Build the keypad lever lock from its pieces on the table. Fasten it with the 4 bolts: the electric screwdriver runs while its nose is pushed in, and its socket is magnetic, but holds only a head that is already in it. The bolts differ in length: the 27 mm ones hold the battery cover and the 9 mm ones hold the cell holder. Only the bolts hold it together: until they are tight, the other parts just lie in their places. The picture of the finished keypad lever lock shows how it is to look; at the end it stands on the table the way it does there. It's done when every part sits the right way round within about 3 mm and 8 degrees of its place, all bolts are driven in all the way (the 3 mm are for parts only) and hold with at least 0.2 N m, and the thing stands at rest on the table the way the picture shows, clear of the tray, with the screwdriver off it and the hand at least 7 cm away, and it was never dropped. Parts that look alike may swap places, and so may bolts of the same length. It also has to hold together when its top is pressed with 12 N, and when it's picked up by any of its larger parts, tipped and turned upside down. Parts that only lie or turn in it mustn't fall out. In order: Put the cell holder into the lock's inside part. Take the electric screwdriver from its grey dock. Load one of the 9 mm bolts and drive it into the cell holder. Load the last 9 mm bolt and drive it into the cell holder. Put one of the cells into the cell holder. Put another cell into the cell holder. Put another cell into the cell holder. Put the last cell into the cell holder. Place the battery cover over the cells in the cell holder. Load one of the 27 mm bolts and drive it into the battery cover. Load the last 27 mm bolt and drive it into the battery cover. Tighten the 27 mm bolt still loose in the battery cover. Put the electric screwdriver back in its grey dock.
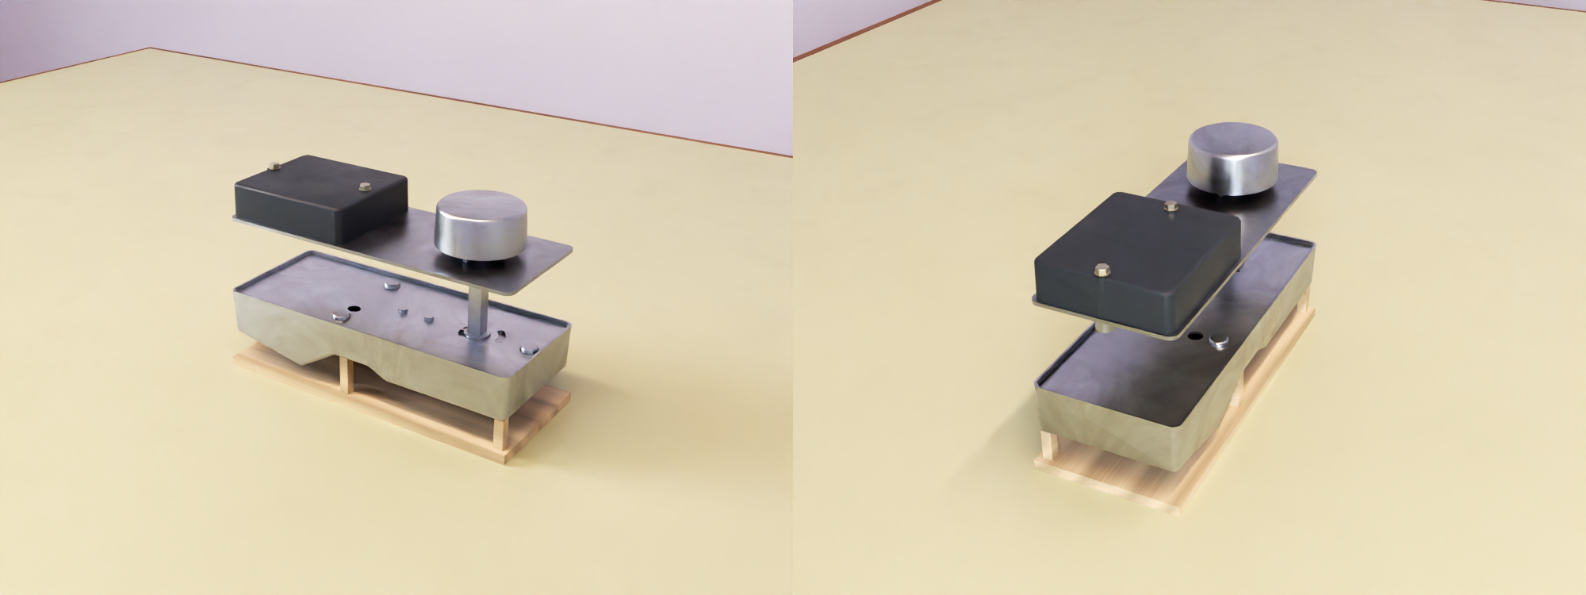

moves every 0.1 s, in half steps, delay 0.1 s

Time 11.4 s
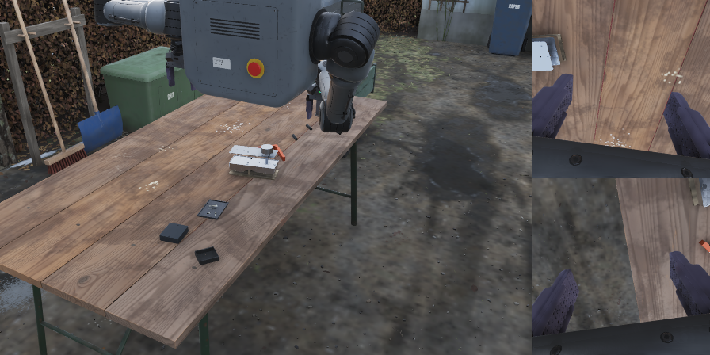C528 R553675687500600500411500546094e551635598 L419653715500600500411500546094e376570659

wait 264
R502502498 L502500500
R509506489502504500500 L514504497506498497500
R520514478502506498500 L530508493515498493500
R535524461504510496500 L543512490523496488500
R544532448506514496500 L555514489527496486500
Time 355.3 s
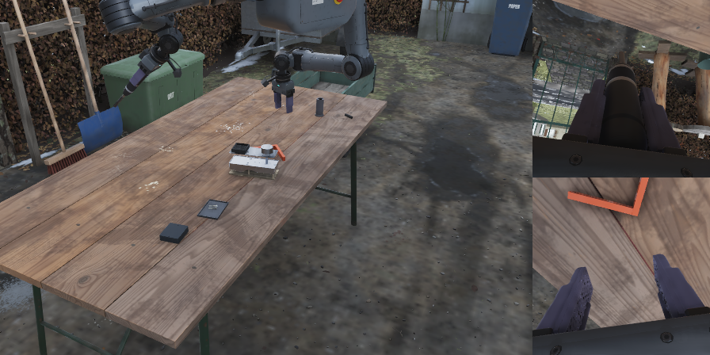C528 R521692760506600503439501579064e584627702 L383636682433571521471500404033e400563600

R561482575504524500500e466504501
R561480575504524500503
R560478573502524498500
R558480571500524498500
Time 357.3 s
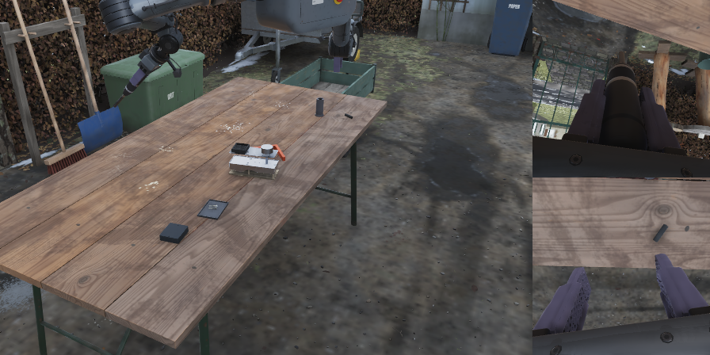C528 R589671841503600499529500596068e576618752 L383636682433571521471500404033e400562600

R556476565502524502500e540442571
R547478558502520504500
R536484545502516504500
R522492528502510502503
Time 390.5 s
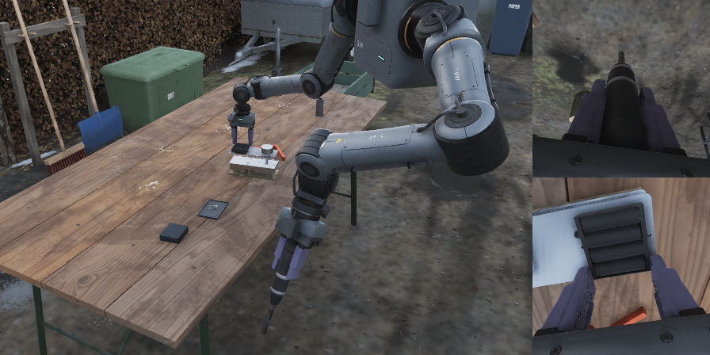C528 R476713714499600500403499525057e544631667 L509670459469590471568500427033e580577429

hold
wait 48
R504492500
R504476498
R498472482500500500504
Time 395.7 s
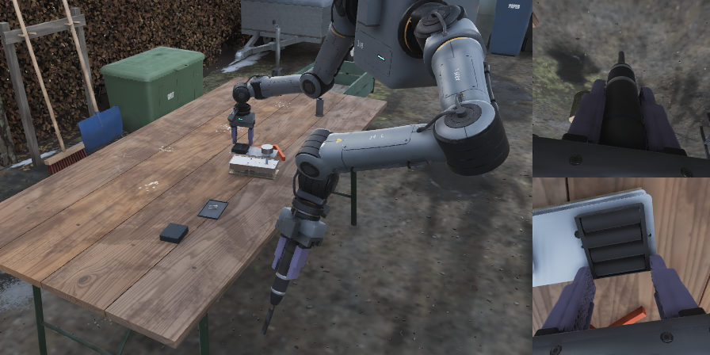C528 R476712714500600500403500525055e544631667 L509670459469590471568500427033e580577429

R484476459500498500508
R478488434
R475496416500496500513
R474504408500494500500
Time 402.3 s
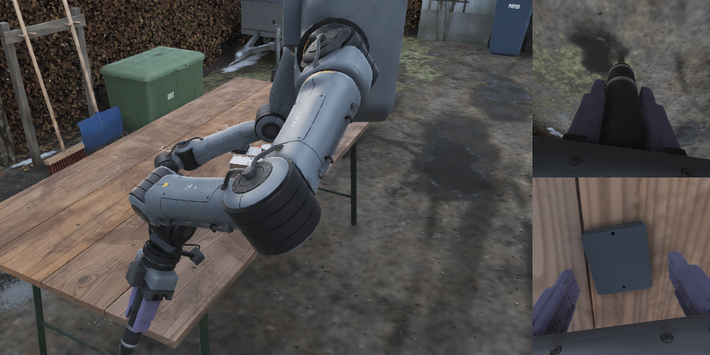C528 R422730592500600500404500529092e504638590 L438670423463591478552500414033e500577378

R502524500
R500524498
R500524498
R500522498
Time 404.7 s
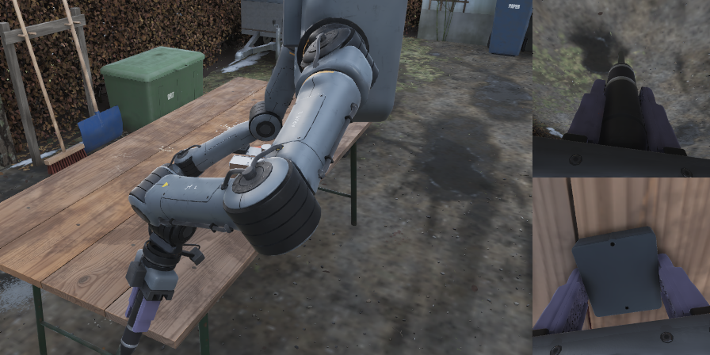C528 R423740592500600500405500530068e499636590 L438670423464591478552500414033e500577378

hold
R500500500
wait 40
R500494500
R498480500
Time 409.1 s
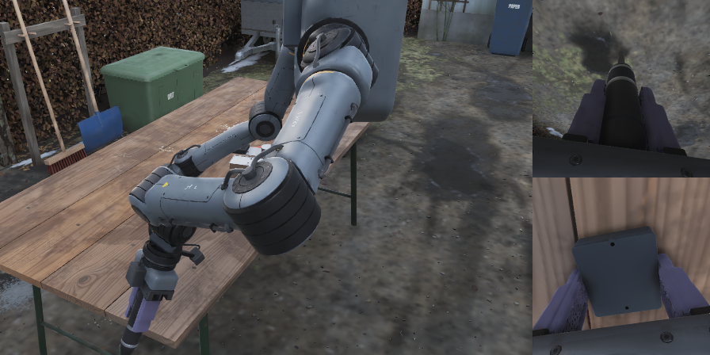C528 R423739592500600500405500530068e500636590 L438670422463591478552500414033e500577378

R501464508500504500500
R506450524500510500500
R518450545502516500500
R530462568502524498500
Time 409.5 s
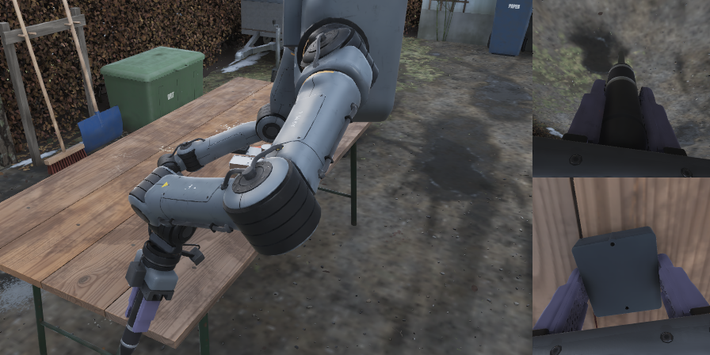C528 R424731596500600500406500535068e505638590 L438670422464591478552500414033e500577378

R537474583502530498500
R538478587502532500500e529504514
R538478587500532500500
R538474587500534498500
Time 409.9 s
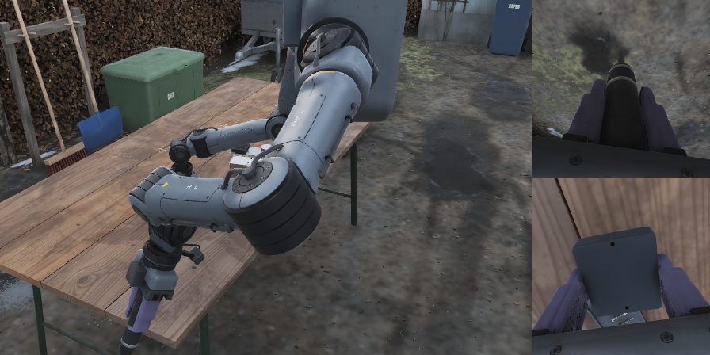C528 R432725614500600501416500555068e513639592 L438670422463591478552500414033e500577378

R537472583502532498500
R539474583502532500500
R541476583502532500500
R539478583502532498500
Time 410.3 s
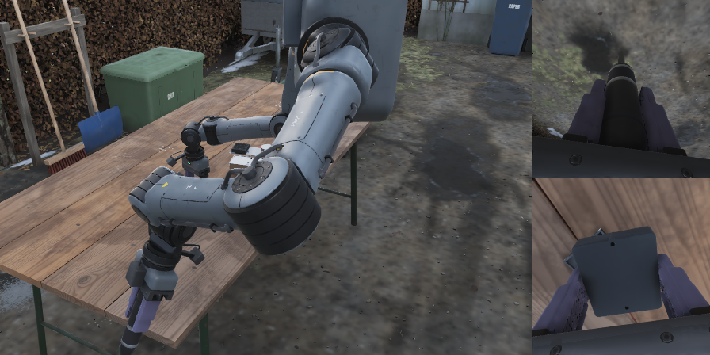C528 R441719633501600501433500574068e517640593 L438670422464591478552500414033e500577378

R537476583502532498500
R537476583500532500500
R537476585500532500500
R537476585500532500500
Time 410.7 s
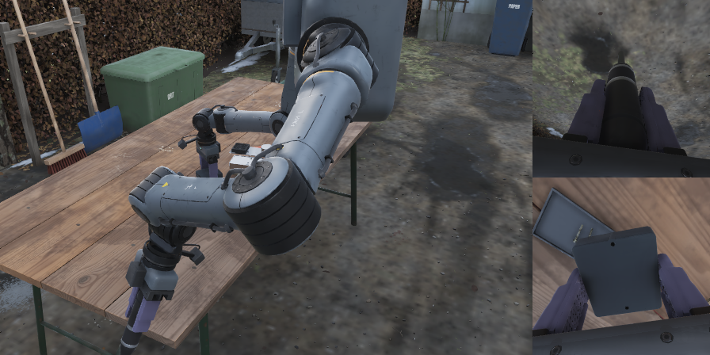C528 R449714651502600501453500588068e517639595 L438670423464591478552500414033e500577378

R536472587502532500500
R537472585502532500500e491488541
R537472583500532500500
R539476583500532500500
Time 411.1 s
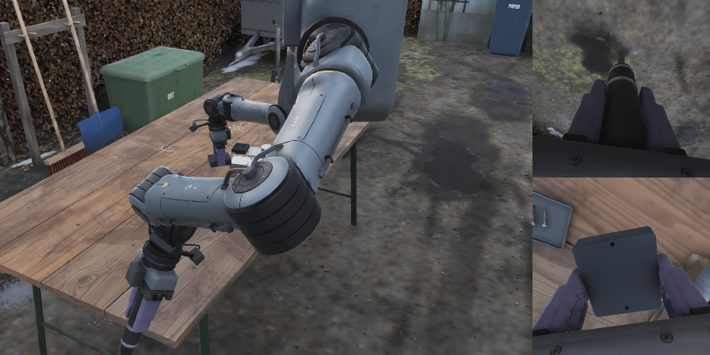C528 R457708670502600501476500597068e515638602 L438670422463590478552500414033e500577378

R539480581500532500500
R541480583500532500500
R543478585500532502500
R537478585502532502500
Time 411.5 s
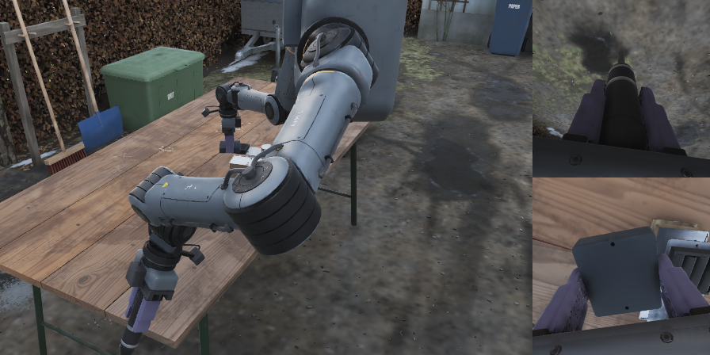C528 R466703688502600499500501600068e512634611 L438670422463591478552500414033e500577378

R533480579502530502500
R530482568500526500500
R524492550500520500500
R514506527502510500500
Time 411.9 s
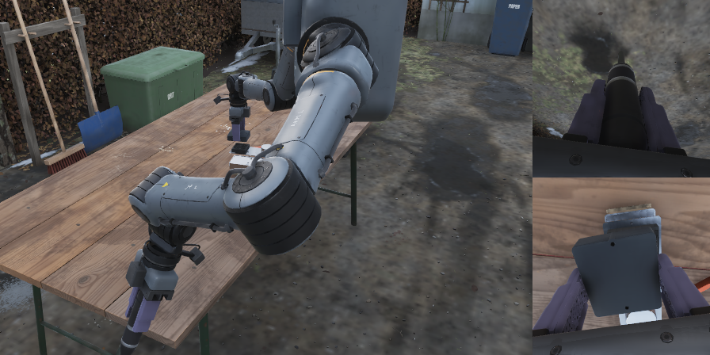C528 R474699705500600499522500598068e511627623 L438670423464591478552500414033e500577378

R507512509502504500500
hold
R500502500
hold
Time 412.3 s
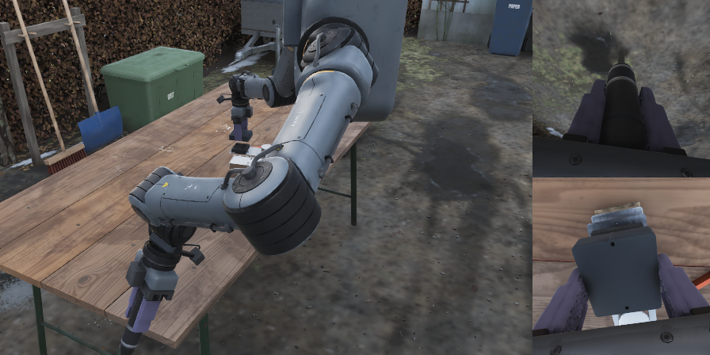C528 R475701707500600500525500597068e511625626 L438670422464591478552500414033e500577378

hold
hold
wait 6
R500502500500500502500
R500514502501500506500
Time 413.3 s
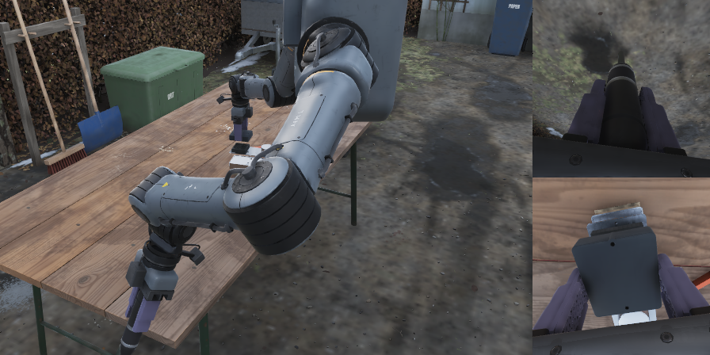C528 R475701707500600500525500597068e511625626 L438670423463591478552500414033e500577378

R500526502501500512500
R502530500503502516500
R502530498503502514500
R500526496503500510500e508504499
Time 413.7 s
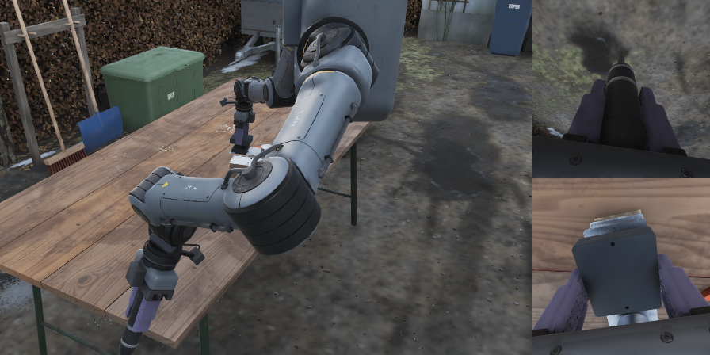C528 R476707707491600502526501597068e511626625 L438670423464591478552500414033e500577378

R498518500
R502512502
R500510500
R498508500
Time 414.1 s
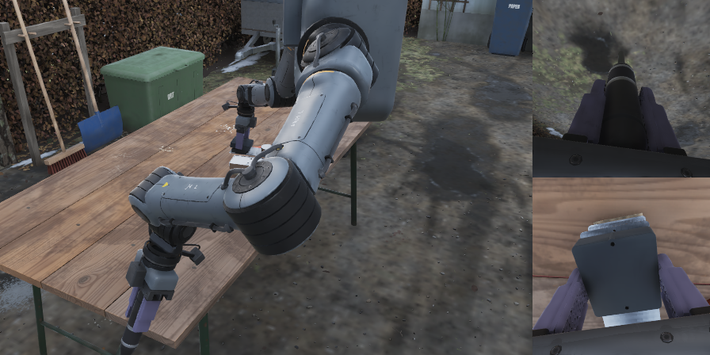C528 R476711707488599503526500597068e512626625 L438670423463591478552500414033e500577378

R496506500
R496502500
R496500500
R496500500500500496500
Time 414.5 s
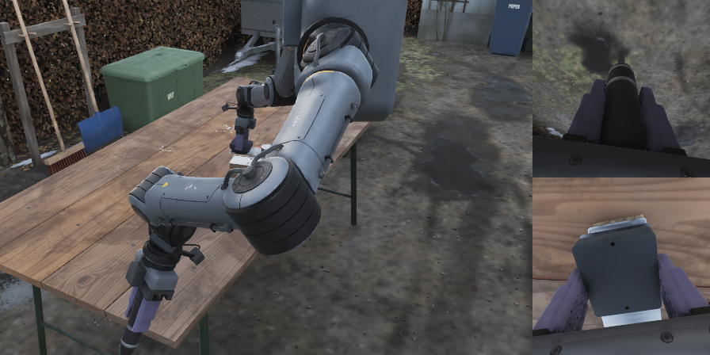C528 R475712707488599503526501597068e511625626 L438670422463591478552500414033e500577378

R496502500497500492500
R498502500497500492500
R498502500497500492500
R498502500497500490500
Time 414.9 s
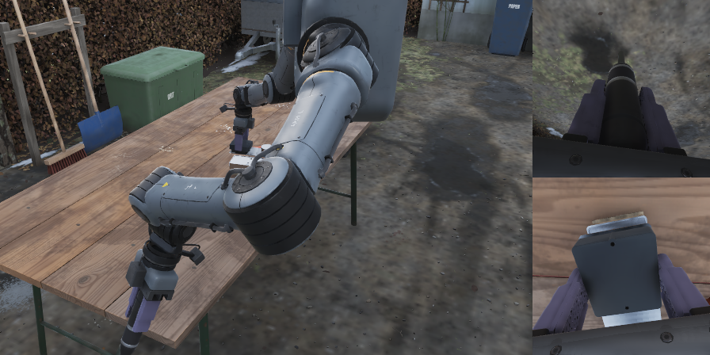C528 R475712707494600501526501597068e510623628 L438670423464591478552500414033e500577378

R500502500497500492500
R502502500499500494500
R502504498
hold
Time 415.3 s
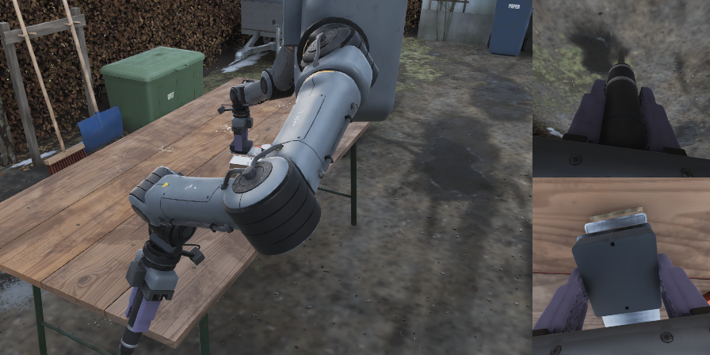C528 R475713707500600500526500597068e509621631 L438670422464591478552500414033e500577378

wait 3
R500500500
hold
R500506500
R500510500
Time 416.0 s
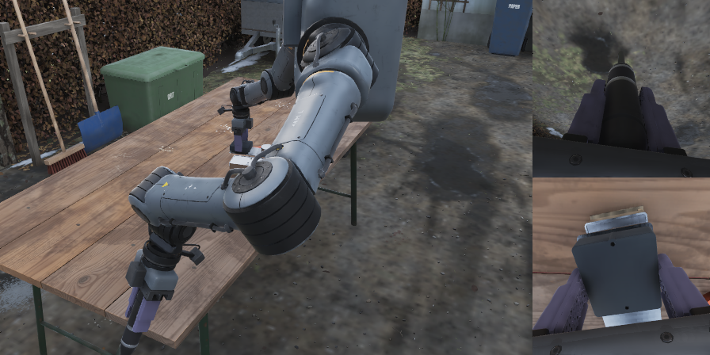C528 R475713707500600500526500597068e509621631 L438670422463591478552500414033e500577378

R500508500
R500506500
R500506500
R500506498
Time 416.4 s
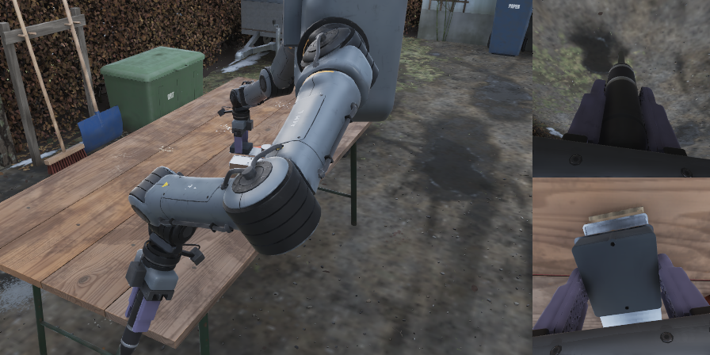C528 R475715707499600500526500597068e508619633 L438670423463591478552500414033e500577378

hold
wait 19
R500502496
hold
hold
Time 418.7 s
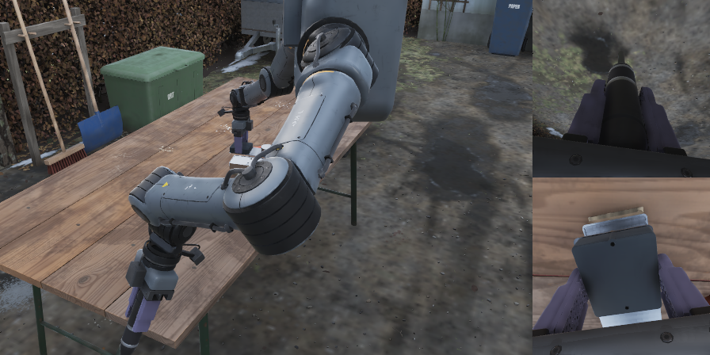C528 R475715707500600500526500597068e508619633 L438670423464591478552500414033e500577378

hold
hold
hold
R500504498
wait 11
R500504498498500500516
hold
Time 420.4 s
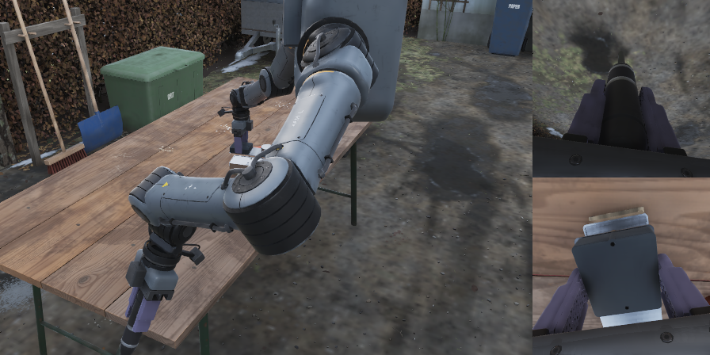C528 R475715707499600499526501597068e508619633 L438670423463591478552500414033e500577378

hold
hold
hold
hold
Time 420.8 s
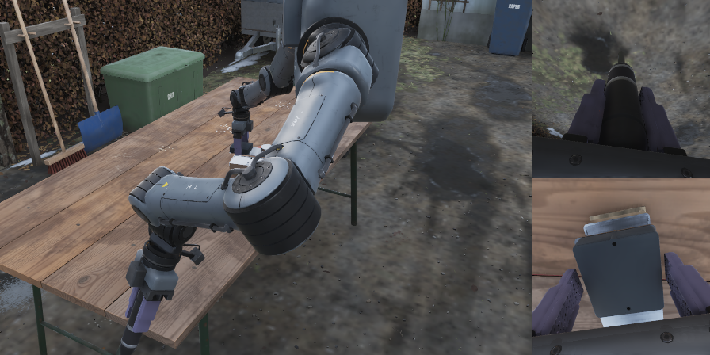C528 R475716707499600499526501597084e508619633 L438670422464591478552500414033e500577378

hold
hold
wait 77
R500490500 L492496505498502504500
R500474500500500500491 L479492512495506508500
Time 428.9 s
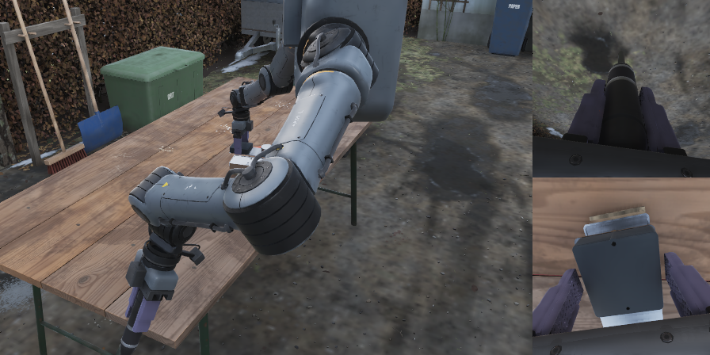C528 R475715707499600499526501597084e508619633 L438670423463590478552500414033e500577378

R498460496500492498500 L464490527495512510500
R491448487502480498480 L451488542495516512500
R485454471502464496500 L453490558496520504500
R480474456501448494480 L462494572501522494500
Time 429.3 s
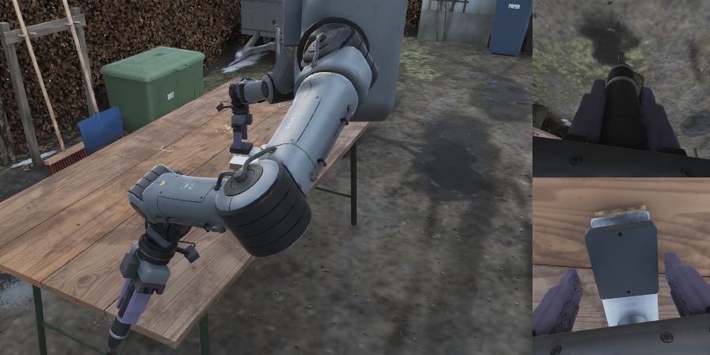C528 R474707706500600500519500598080e510624627 L431669428455587478544500410033e497579381

R478494452501440494500 L474500574507520485500
R480506450503436494496 L490504565506516481500
R481512447503434494500 L498504548505510484500e458506530
R482516449503436494496e525514482 L501502530503506488500
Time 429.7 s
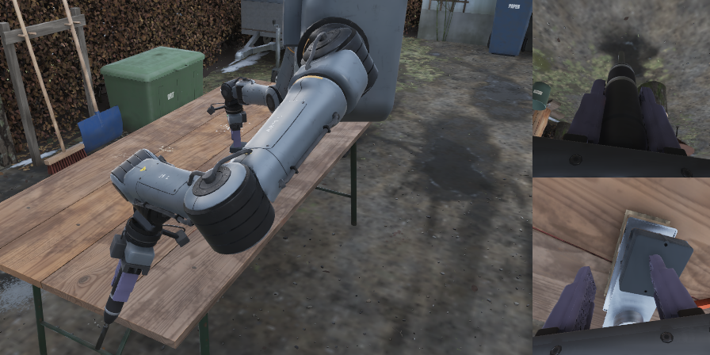C528 R470704696505600503476498597056e514630619 L425669443461591488531500405033e486584388

R478514452501438494500 L501500516503504492500
R478512452502436496496
R476510452504436496500
R478510450503436494496
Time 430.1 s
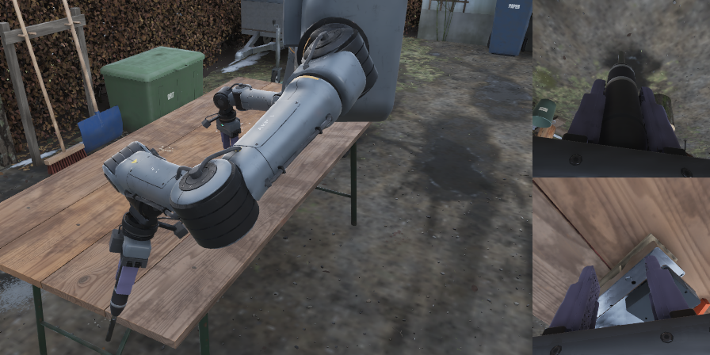C528 R465707685506599509433498574048e519633615 L425670448467594491528500404033e482584391

R478510454504436496500
R480514456502436498496e528500504
R482518451502436498500 L500498500
R482518449504436498497
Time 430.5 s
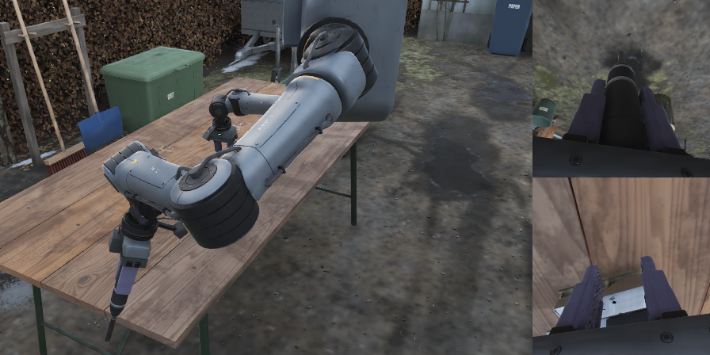C528 R461710674504599514406499533040e525634614 L425669448467594491528500404033e482584391

R481520445502436500500
R483520445502436500496
R483520447502436502500
R483522447500436502497
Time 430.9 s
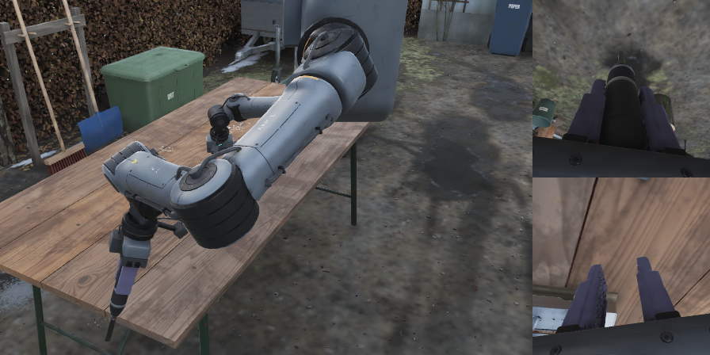C528 R457714662497598518401500484033e532633616 L425669448467594491528500404033e482584391

R481522445500436502500
R481520445502436502497e515482529
R483520445502436502500
R485522445502436500500
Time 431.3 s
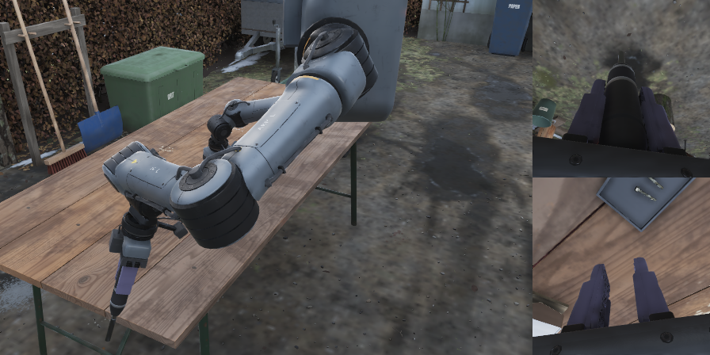C528 R453719649487598515425500434027e537629623 L425669448467594491528500404033e482584391

R485528443500438502500
R485536443500438502500
R490544451500444500500
R491544461500456500503
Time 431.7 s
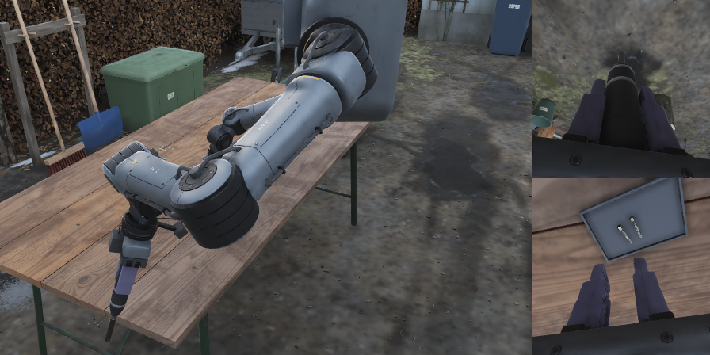C528 R450725638481598509458500409027e536627626 L425670448467594491528500404033e482584391

R494538476500472500500
R497528490
R500516498498498500500
R500506500498500500503
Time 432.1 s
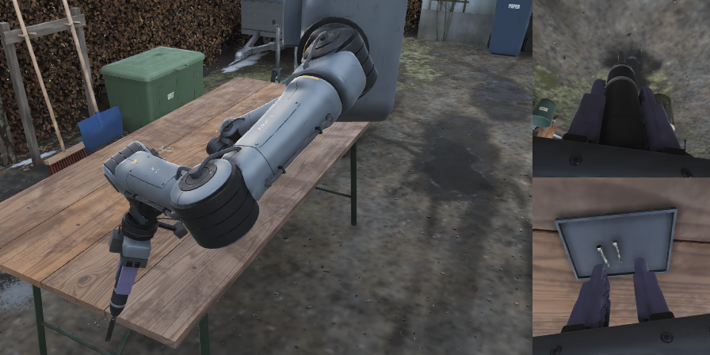C528 R449734632480598504480500402029e531628625 L425670448467594491528500404033e482584391

R500500500500500500496
R500500500
hold
hold
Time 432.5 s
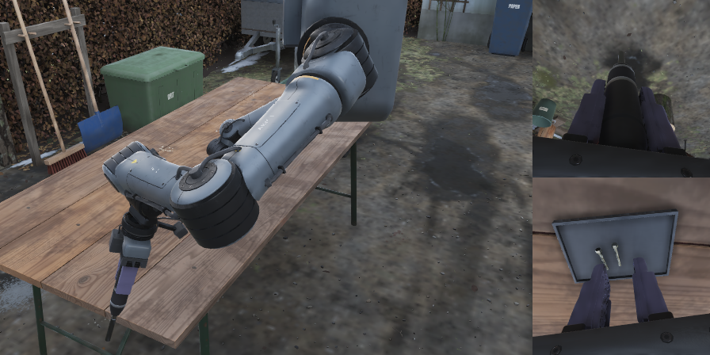C528 R449734632480598504480500402026e531628625 L425669448467594491528500404033e482584391

hold
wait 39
R500504500500500502483
R500512500
R500518500
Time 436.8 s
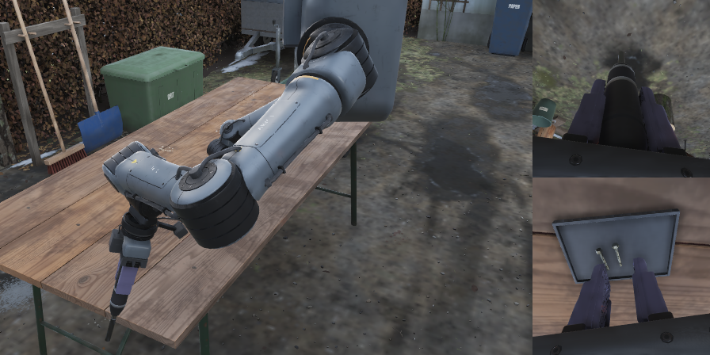C528 R449735632480598504480500402022e531628625 L425670448467594491528500404033e482584391

R498516502
R500514502500498500500
R502512500
R500508498
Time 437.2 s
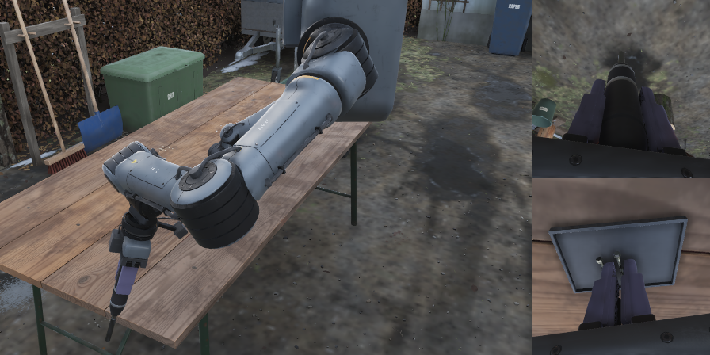C528 R449738633480598504481500402009e529628624 L425670448467594491528500404033e482584391

R498508500
R498506500
R500506500
hold
hold
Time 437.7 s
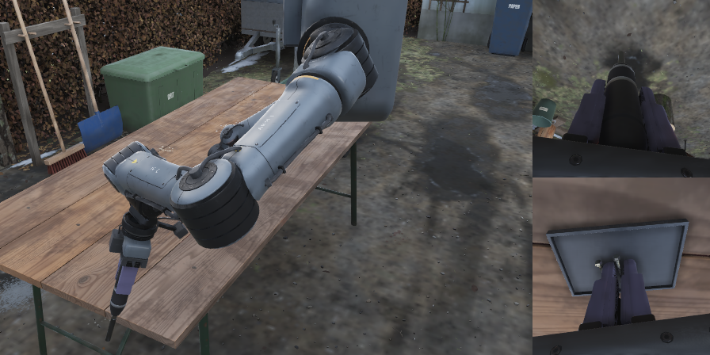C528 R449739632480598504481500402008e529629624 L425670448467594491528500404033e482584391

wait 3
R498500500
R498494500
hold
hold
R500502500
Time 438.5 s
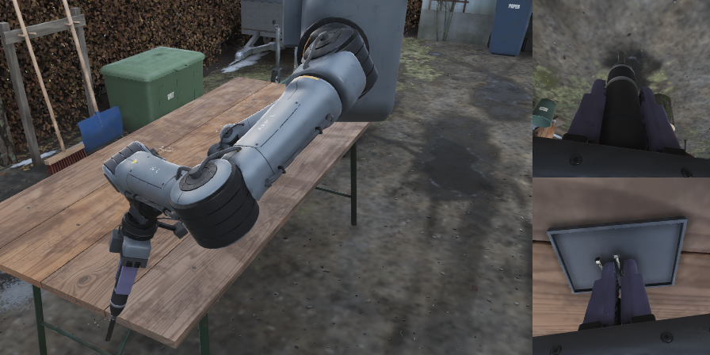C528 R449738632480598504481500402009e529629624 L425670448467594491528500404033e482584391

R500504500
R500506500
R498508500
hold
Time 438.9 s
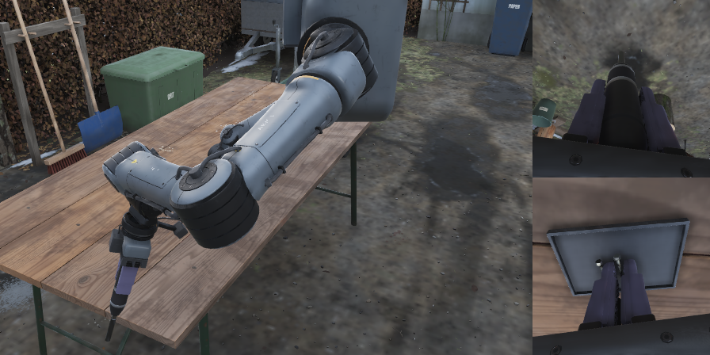C528 R449739633479598504481500402009e529629624 L425669448467594491528500404033e482584391

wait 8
R498506500500500502497
hold
hold
hold
hold
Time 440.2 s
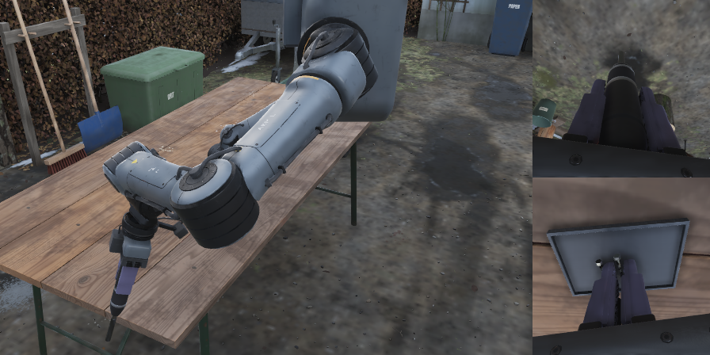C528 R449739633480598503481500402009e528629624 L425670448467594491528500404033e482584391

R500506498
hold
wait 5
R500498498500500500497
R500484498
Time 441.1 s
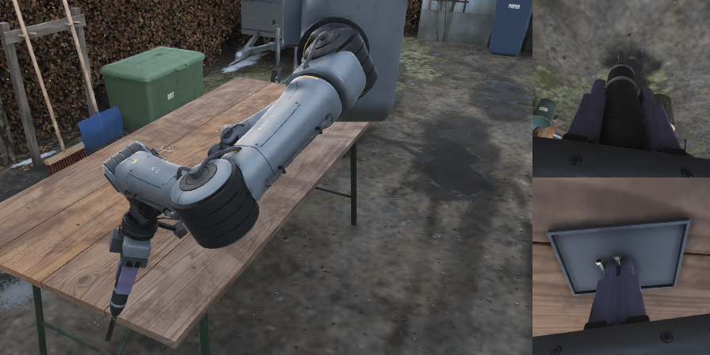C528 R449739633479598504481500402003e529629624 L425670448467594491528500404033e482584391

R500472500
R500472502500500500506
R500482500500500500506
hold
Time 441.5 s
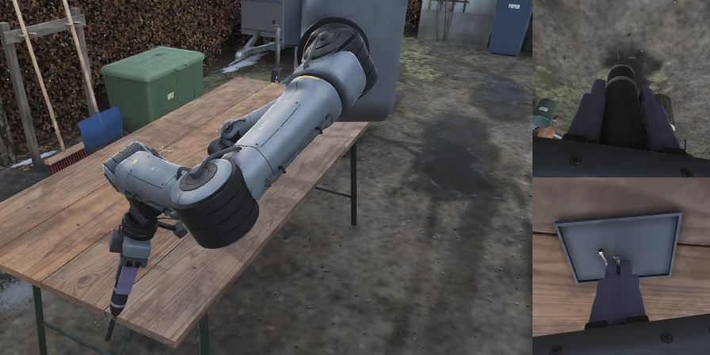C528 R449734633479598504481500402002e531628625 L425669448467594491528500404033e482584391

hold
hold
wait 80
R500498500 L500496500
R500490500e498488504 L500488500
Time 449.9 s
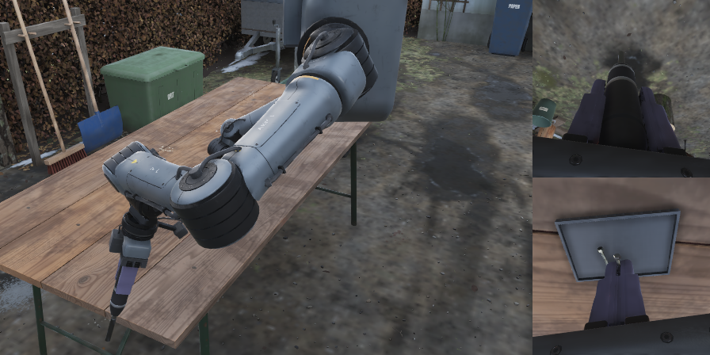C528 R449734633479598504481500402002e532627626 L425669448467594491528500404033e482584391

R500476500e498474504 L498474500e498474500
R498462500e498460500 L498458500e498460500
R498450500e498450498 L500448500e500450500
R500442500e498440498 L500442500e500442500
